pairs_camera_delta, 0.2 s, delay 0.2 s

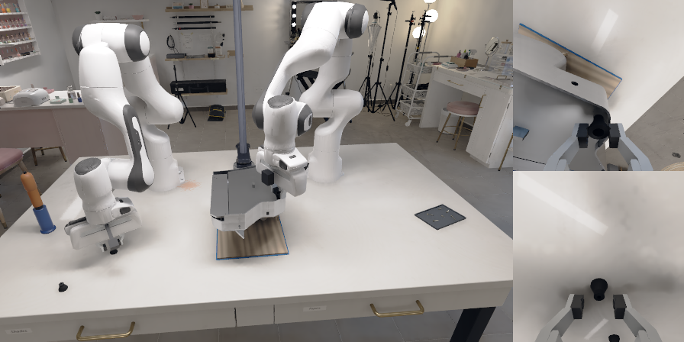R -457 232 991, 2 88 47, -83 28 -49, 33. L 67 63 955, 2 88 47, 56 38 -74, 22. Camera 695, -2 -88 -47

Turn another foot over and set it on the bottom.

R: position x=-1 y=+6 z=+3 rotation rx=-0.1 ry=+0.0 rz=+0.0 grip=+3 | L: position x=+0 y=+0 z=+0 grip=-22
